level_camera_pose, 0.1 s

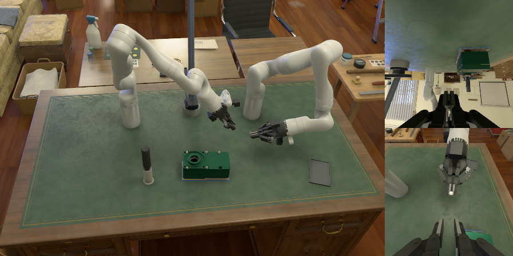R 203 1124 1142, 57 82 7, 12 0 -99, 19. L 324 1194 1146, -93 36 2, -2 0 -100, 4. Camera 1349, 2 71 70, 100 -2 0
R551781536557582507512500401019 L581798537407536502498500400004

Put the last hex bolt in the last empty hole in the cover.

L578798537405530490511500401000
